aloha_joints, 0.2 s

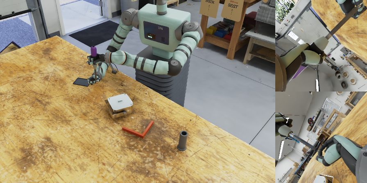R joints 14 27 -18 95 -8 16 128, 544 -152 148, 36 89 27, 93 -38 0, 0, tips 15 33 90, 16 43 91, 6 36 59. L joints 77 24 -59 86 40 -15 -50, 590 -168 309, 89 -46 -7, 46 89 -1, 0, tips 30 -55 86, 16 -30 60, 5 -29 59. Torso joints 227. Base. Camera 1424 748 1026, -65 -45 -61, -56 83 0
[1.348, 0.417, -1.036, 1.495, 0.702, -0.266, -0.867, 0.00, 0.030, -0.055, 0.086, 0.016, -0.030, 0.060, 0.005, -0.029, 0.059, 0.247, 0.479, -0.320, 1.652, -0.146, 0.276, 2.234, 0.00, 0.015, 0.033, 0.090, 0.016, 0.043, 0.091, 0.006, 0.036, 0.059, 0.227, 0.000, 0.000, 0.000]

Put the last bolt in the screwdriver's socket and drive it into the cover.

[1.335, 0.410, -1.024, 1.499, 0.691, -0.282, -0.864, 0.00, 0.029, -0.062, 0.081, 0.019, -0.039, 0.044, 0.005, -0.039, 0.049, 0.247, 0.479, -0.321, 1.657, -0.144, 0.271, 2.235, 0.00, 0.015, 0.034, 0.090, 0.016, 0.042, 0.091, 0.005, 0.036, 0.060, 0.227, 0.000, 0.000, 0.000]
